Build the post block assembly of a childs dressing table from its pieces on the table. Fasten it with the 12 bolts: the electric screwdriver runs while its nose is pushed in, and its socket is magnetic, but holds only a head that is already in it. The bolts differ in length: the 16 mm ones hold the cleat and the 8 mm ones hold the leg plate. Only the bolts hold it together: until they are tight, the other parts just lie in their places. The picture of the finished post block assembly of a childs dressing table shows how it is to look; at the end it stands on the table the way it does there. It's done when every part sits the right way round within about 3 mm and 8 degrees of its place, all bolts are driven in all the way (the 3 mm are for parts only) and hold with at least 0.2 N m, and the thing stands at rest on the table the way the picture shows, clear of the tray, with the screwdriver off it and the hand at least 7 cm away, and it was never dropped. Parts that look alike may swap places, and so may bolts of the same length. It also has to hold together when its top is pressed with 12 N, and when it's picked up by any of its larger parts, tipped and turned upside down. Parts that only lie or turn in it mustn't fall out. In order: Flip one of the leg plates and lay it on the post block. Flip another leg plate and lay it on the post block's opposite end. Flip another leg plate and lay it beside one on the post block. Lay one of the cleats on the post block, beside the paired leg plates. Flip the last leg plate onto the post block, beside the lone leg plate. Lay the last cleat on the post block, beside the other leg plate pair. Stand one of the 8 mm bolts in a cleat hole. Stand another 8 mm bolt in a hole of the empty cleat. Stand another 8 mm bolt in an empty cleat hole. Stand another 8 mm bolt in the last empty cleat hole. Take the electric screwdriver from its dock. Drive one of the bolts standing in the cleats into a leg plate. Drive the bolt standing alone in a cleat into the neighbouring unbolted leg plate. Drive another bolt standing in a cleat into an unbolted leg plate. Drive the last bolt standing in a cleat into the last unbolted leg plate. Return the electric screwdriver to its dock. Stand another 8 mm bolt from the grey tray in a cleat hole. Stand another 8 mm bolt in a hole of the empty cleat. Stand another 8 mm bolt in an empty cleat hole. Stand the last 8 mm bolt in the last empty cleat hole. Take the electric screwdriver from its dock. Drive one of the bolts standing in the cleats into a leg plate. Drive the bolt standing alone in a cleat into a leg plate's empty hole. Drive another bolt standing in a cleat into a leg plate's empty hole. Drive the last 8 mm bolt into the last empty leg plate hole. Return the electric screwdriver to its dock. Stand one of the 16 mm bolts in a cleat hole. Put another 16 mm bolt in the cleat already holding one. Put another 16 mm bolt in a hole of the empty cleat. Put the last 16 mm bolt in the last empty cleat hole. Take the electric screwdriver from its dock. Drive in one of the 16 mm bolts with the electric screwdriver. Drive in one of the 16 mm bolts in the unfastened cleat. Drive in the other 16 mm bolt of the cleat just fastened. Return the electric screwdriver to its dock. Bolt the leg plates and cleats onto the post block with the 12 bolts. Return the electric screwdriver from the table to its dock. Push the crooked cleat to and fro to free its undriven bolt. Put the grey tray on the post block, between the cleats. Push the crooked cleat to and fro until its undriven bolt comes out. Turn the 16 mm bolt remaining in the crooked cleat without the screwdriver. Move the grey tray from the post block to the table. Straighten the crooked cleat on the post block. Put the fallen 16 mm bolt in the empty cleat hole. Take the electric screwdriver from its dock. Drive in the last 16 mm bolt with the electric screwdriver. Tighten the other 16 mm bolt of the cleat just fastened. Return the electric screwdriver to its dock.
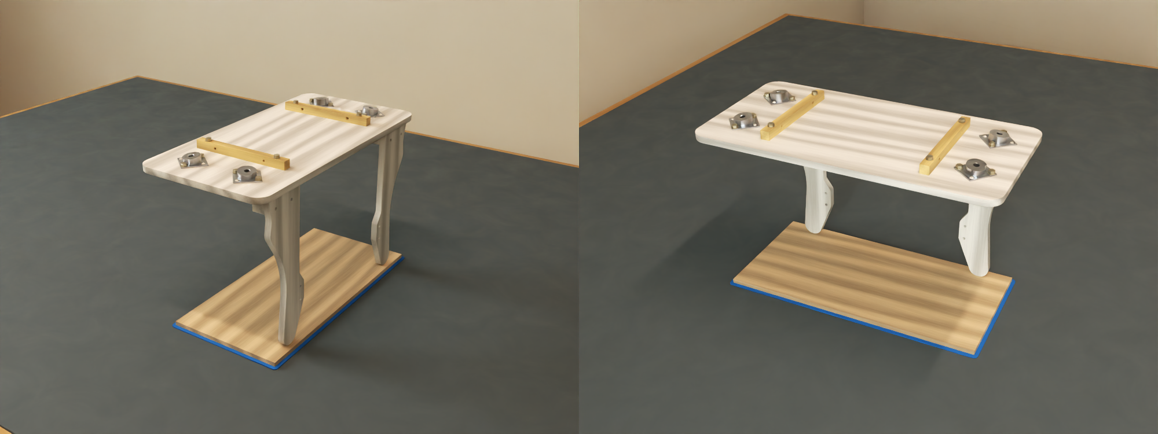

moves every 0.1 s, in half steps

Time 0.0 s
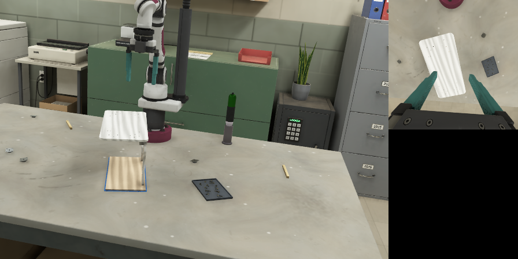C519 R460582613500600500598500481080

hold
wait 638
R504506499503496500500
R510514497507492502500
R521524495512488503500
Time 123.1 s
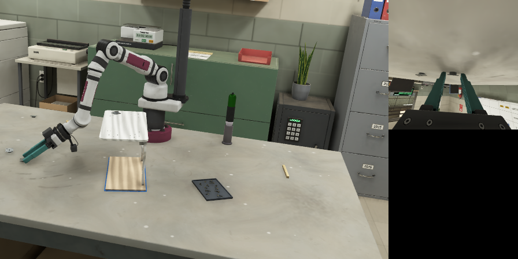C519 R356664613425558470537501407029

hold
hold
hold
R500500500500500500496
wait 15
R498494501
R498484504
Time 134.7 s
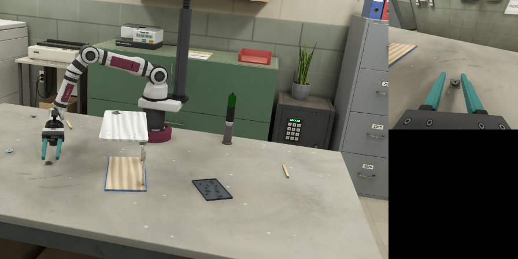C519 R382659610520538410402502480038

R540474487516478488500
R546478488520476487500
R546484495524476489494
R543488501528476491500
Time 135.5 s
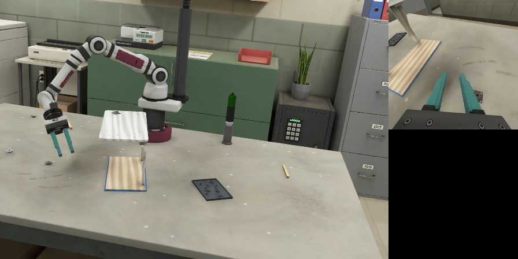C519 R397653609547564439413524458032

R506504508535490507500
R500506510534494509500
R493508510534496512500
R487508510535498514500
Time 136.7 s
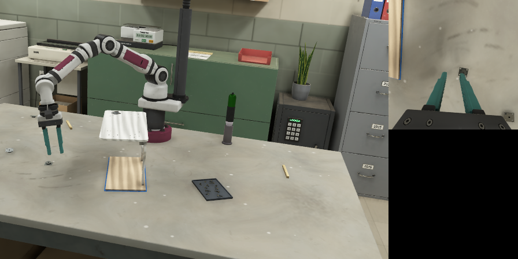C519 R384656613514599494403512478032

R468504494512508523500
R476510495508506517500
R486516495504504512500
R492516496
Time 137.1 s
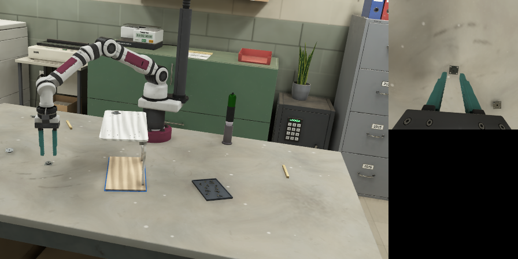C519 R379657612501600500401501483032

R497512500
hold
R500502500
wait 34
R500500500500500500494
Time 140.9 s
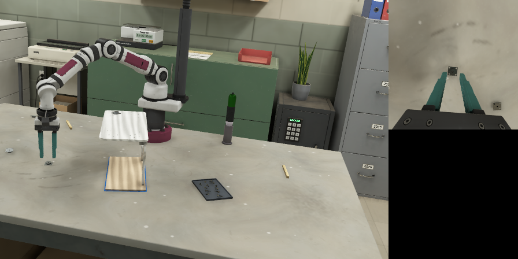C519 R379659612499600500401499483032

R500504500
R502508499
R502512499
R500516497
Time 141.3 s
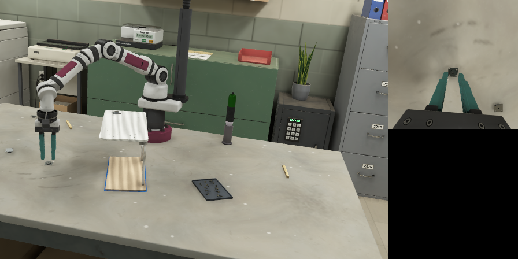C519 R379661612500600500401500483026

R502520496
R502518496
R502514499
R500510500
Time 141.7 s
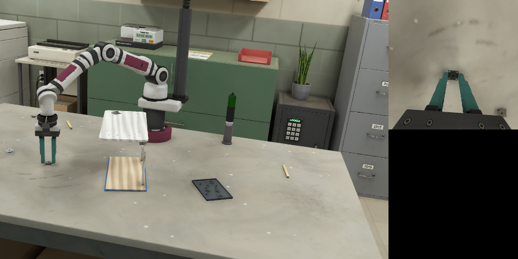C519 R379665611500600500401500483026

hold
hold
R500500500500502500487
hold
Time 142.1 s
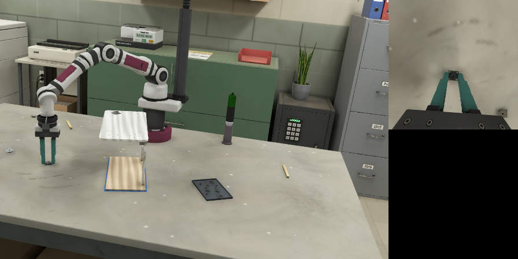C519 R379665611500600500401500484018

hold
R500500500500500500492
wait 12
R500494500
R500486497
R506472491500496500500
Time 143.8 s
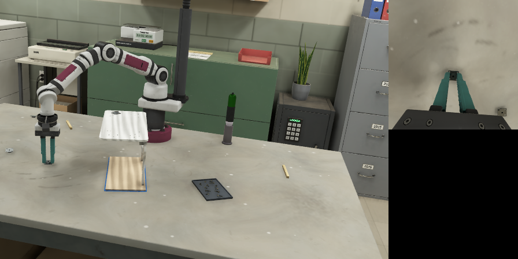C519 R379664611500600500401500484017

R514462482501494502500
R525450469501490502500
R535442457498486501500
R548436444498482501500
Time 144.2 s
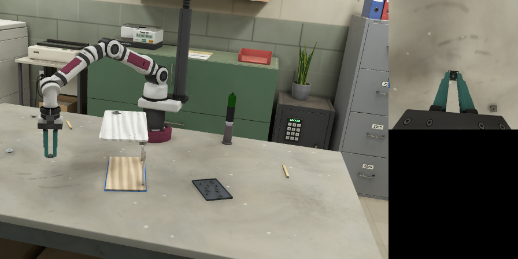C519 R384654605498600500403498477017

R552434436497482502500
R554432435495482504500
R555432437494482502500
R557430435492482503500
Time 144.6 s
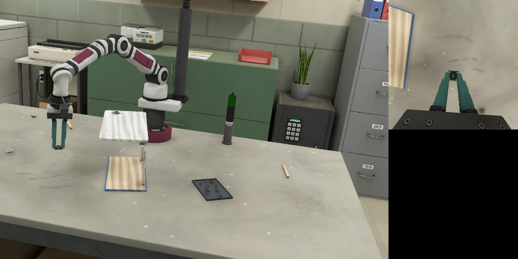C519 R396639592496600497407495465017

R560430436491482504500
R560430436491484504500
R560430436491484504500
R561432438488484504500
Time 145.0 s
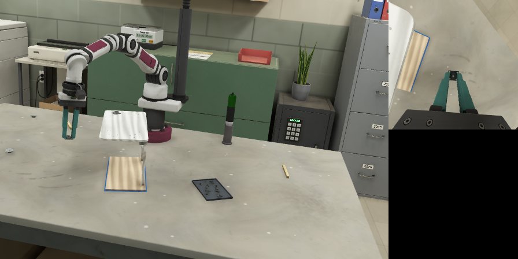C519 R408624579493599490412489454017

R562434439488484504500
R569436442490484503500
R578442447490484503500
R589452459493482500500
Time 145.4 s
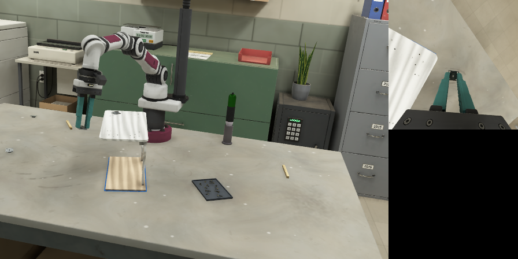C519 R423611567491598482418483445017

R594464472496482498500
R600480493505482496500
R604492513511484494500
R600506531518484494500
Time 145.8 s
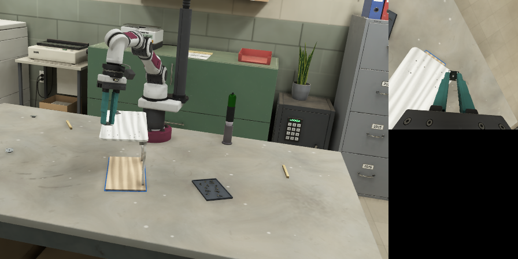C519 R444606565495598482425485435017

R589520543522484493500
R572530546524488495500
R555532541519490496500
R534534529513494498500
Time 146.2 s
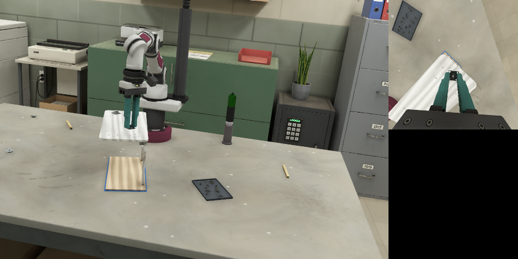C519 R458610572498600495431495428017

R518530517509498498500
R509522508
R502514503
R500506500
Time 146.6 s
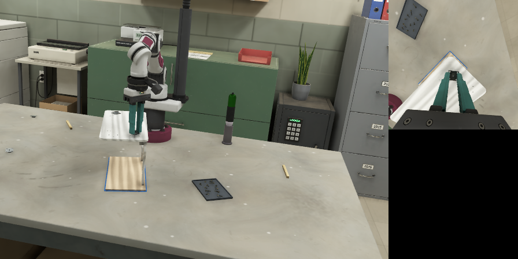C519 R462615576499600500432500426017

hold
hold
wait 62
R500500500499498498500
R501502502498496497500
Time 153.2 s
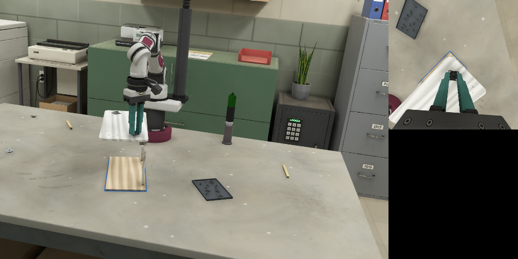C519 R462616576500600500433500426017

R501504502498494497500
R500504500496494498500
R500504500498496497500
R500506500
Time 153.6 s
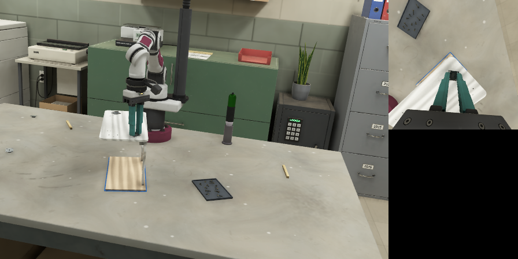C519 R462617576502600498436500423017

R500506500
hold
R500504500
hold
